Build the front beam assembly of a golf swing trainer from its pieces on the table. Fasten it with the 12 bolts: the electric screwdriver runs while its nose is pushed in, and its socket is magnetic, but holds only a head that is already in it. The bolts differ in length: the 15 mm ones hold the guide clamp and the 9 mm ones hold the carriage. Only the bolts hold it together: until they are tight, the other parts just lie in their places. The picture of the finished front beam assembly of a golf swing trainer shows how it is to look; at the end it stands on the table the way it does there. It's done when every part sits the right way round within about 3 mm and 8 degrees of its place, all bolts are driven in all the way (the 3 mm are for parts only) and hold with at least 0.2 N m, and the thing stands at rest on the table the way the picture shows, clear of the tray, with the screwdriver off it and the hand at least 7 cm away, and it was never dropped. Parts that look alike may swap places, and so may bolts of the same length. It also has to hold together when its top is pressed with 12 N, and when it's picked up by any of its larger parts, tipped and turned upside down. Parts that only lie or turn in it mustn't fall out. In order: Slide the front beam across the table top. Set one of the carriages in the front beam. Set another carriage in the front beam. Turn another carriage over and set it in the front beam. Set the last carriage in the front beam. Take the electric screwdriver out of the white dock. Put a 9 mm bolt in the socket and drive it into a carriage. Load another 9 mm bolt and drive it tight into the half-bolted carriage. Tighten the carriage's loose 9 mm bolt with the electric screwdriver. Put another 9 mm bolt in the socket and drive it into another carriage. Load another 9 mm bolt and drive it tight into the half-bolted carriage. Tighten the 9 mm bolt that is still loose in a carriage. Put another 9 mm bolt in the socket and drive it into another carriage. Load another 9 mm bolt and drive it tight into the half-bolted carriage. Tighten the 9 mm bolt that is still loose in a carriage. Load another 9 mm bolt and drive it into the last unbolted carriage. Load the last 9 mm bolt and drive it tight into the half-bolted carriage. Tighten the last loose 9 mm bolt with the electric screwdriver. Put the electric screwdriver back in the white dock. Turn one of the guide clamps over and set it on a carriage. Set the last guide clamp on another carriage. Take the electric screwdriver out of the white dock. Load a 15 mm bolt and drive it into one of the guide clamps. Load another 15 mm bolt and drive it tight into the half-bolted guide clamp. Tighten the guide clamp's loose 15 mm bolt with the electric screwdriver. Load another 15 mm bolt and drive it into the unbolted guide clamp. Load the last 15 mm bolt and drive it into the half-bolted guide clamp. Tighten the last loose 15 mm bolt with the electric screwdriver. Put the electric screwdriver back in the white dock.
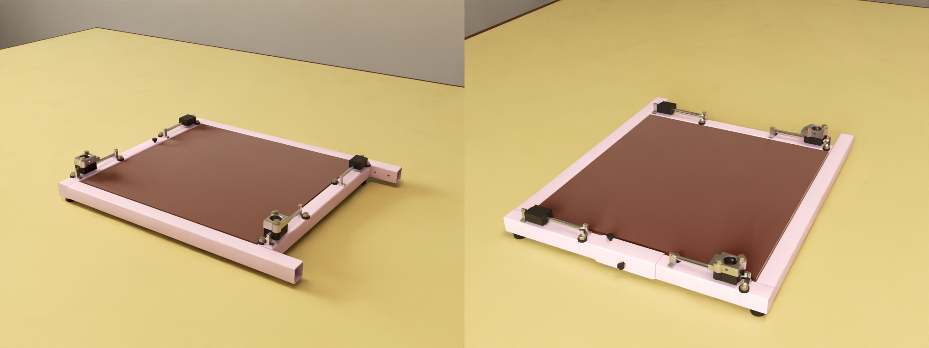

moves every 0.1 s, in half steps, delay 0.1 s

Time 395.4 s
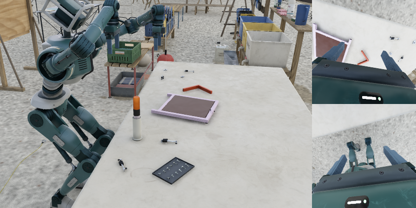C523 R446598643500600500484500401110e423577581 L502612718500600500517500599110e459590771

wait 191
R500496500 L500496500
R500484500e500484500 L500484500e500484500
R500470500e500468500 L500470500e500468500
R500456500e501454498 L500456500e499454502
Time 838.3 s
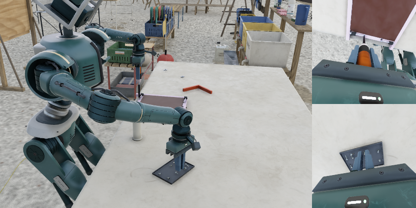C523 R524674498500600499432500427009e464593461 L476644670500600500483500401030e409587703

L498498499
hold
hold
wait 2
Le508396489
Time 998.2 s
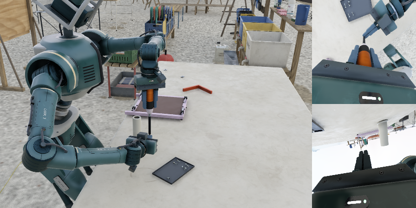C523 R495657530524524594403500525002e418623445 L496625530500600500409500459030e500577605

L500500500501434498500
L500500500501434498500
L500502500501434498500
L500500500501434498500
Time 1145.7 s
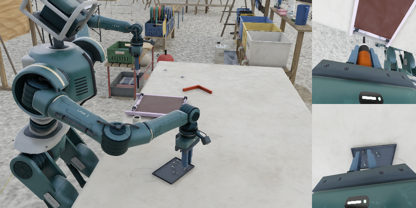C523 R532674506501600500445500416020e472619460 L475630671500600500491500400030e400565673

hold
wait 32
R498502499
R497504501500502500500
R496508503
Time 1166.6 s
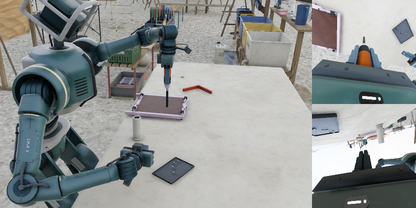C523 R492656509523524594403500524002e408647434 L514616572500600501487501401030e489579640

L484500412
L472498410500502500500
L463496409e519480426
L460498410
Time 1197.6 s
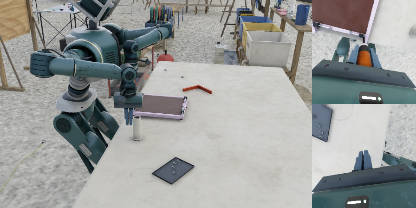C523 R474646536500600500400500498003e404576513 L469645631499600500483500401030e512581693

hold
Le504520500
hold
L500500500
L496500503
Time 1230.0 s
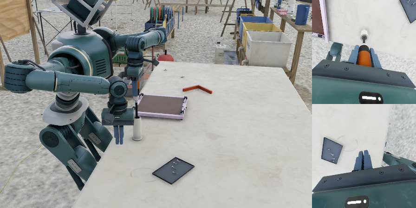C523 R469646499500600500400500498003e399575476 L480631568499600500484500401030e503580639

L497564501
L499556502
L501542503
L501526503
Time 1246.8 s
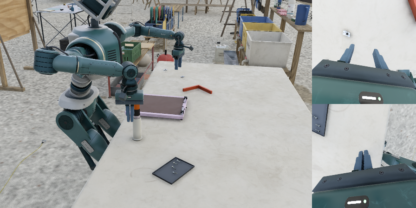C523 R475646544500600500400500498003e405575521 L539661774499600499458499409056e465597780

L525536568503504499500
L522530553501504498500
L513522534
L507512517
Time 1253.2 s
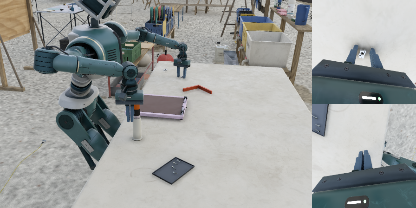C523 R475646544500600500400500498003e405576521 L545681781500600501414500551034e473604776

hold
hold
hold
hold
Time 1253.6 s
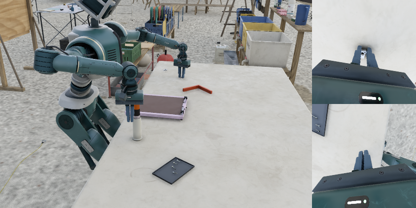C523 R475646544500600500400500498003e405576521 L545681781500600501414500551016e473604776

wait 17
R508496502503506499500 L500494500
R519492503507512499540 L499488497
R539486508513522500500 L500476491497496501500
R556482510521532500500 L500464484495490502500
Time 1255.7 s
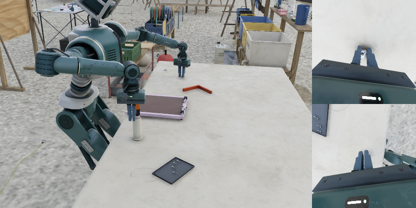C523 R479644544501600505400500507014e408581519 L545678780500600500414500551016e472603776

R571474511527542501500e562632486 L498454470489480503500
R582466512529546505500e585644498 L494450451485474503500e493480505
R587462515530548507500 L488446441480466507500
R586462517532548508500e592562515 L484446437476458510500
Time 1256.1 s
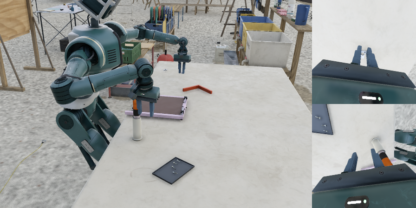C523 R496637547503597526408492538043e424608519 L544668771498599489406502533016e470600778

R585464519533548511500e584528516 L482450429475456512500
R587464520534546514500e581510519 L480454419475456513500
R586466522533544515500e574496519 L480460412475456516500
R582466524533544518500 L481462408476456519500
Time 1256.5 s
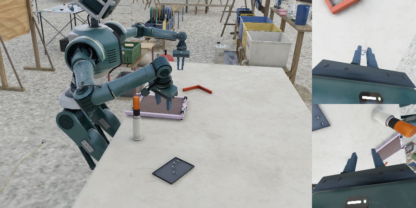C523 R514630551505588548428470562043e442611522 L539658754495596471400495501016e468598779

R567466532532544520500 L481462408475456521500
R548470542533542523500 L482466411476458523500
R521470557534538525500 L479466413475458525500
R498470572535536528500 L478464415477460526500
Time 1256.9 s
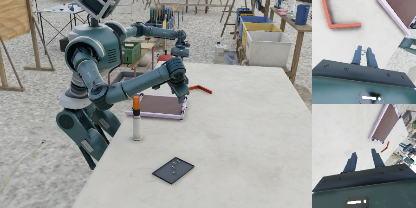C523 R525623560509574566456443570043e451612526 L535650735492588453407477472016e467597779

R484470584536536531500 L479462416478462529500
R481468590537534533500e475512491 L483462414478462529500
R477470592537532536500 L486462413478464532500e505500498
R473470592537530536500 L483462418477466533500
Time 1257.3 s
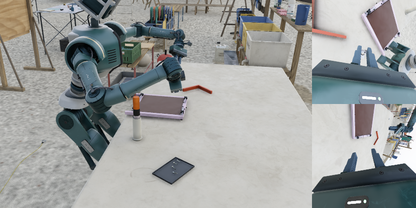C523 R522616579511557581490419558043e447615525 L531642716490577437425452454016e467598779

R474468590538526539500 L481460417478466536500
R476468591539524542500 L480462414477468538500
R480468592539520542500 L484460412479470539500
R479468589539518542500 L484462412479472539500
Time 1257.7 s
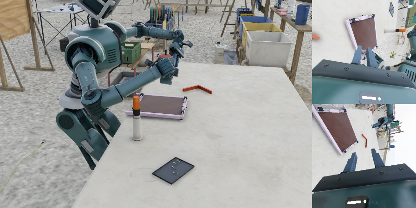C523 R517609599513536592524409532043e443618525 L527634698487563423454427449016e469598778

R477468588538516543500 L485460414479474539500
R477470588538512543500 L486460417480476541500
R479472584538510543500 L486458417481476544500e525500488
R482472579534508541500 L485456414480478546500
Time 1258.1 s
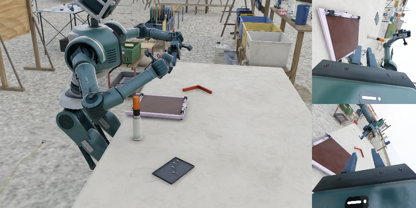C523 R512603617514513598555417503043e444623527 L524625679485546413489411455016e474599776

R485476562528504533500 L482454415481482544500
R490482544522502523500 L481458417480484546500
R493492526513502514500 L483460418479484548500
R497496510506500506500 L484460421480486546500
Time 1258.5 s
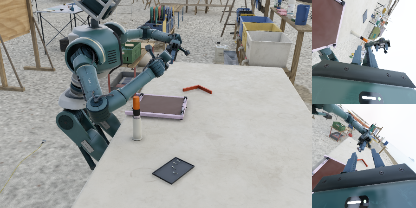C523 R510599628515500599570429489043e446626529 L520616661484527405526408469016e481601772

R498498504502500501500 L485458423481490547500
L483458422481492549500
L486462429482494545500
L489466437484496537500
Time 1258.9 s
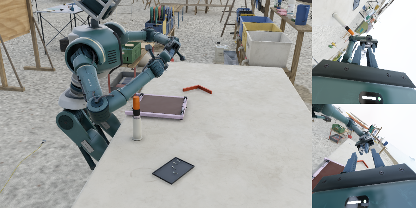C523 R509599628515499599570430489043e446626529 L517607645484509402557420484016e489604765

L491474454487498527500
L493484471492498519500
L496492486497500510500
L498498495
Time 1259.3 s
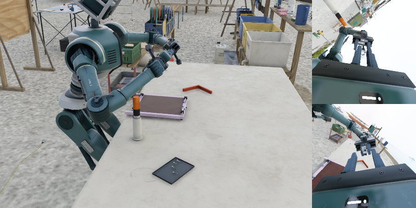C523 R509599628515499599570430489043e446626529 L515603637484500401569429489016e493606761

hold
hold
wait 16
R502500505
R504500514
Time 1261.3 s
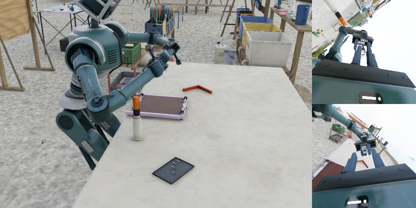C523 R510599628515499599570430489043e447626529 L515603637484500401569429489016e493606760

R506500523
R508500532
R506500535500502500500
R504500534
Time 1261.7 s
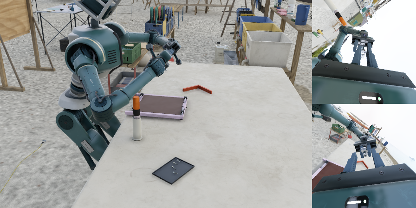C523 R511599635516499599570430488043e452626532 L515603637484500401569429489016e493606760

R502500526
R502502517
R501502510
R501500507
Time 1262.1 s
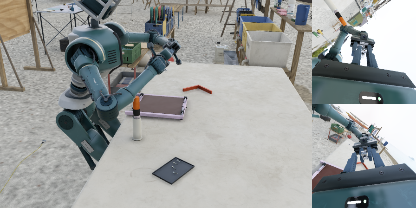C523 R511599639516499599570430488043e455626533 L515603637484500401569429489016e493606760

hold
hold
R499500497500500500460
R501500498500500500460
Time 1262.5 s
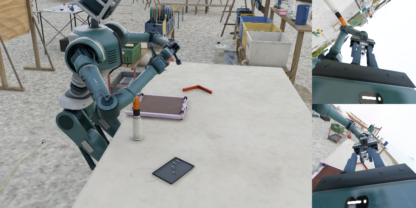C523 R511599639516499599570430488043e455626533 L515603637484500401569429489016e493606760

R500500500500500500460
hold
hold
L500500500
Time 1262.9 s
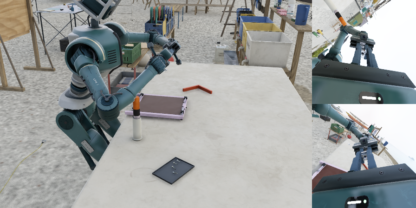C523 R511599639516499599570430488017e455626533 L515603637484500401569429489016e493606760

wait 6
L500500500500500500526
hold
hold
hold
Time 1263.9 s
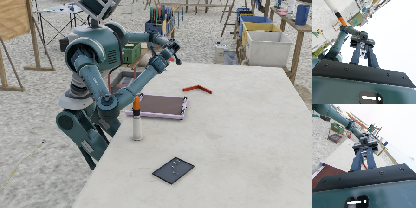C523 R511599639516499599570430488017e455626533 L515603637484500401569429489031e493606760

hold
hold
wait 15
R499500497 L500500504
R499500493 L501500512
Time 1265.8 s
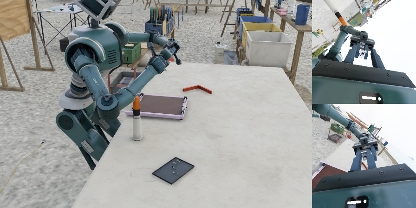C523 R511599639516499599570430488017e455626533 L515603638484500401569429489042e493606761

R499498490 L503502524
R498498487 L503500536
R499500490 L505498541
R498500495 L507498542
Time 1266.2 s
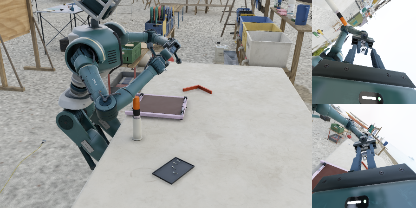C523 R511599637516499599570429488017e453626532 L516603644484500401569428489042e488605765

R499500497 L507500533
L504500522
L501500512
hold
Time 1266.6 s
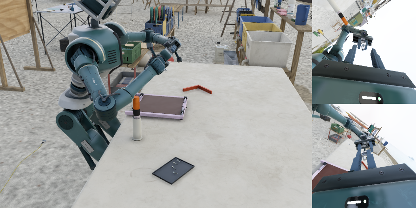C523 R511599636516499599570429488017e453626532 L517603650484500401569429489042e485605768

hold
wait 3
B500502500
B500509500
B500516500
